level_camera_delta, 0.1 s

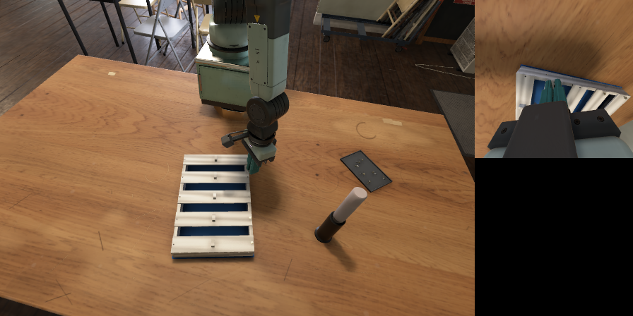R 67 569 409, -6 100 -4, 45 0 -89, 6. Camera 651, 3 79 62, 100 -4 0

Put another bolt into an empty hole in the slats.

R498508499500500501494
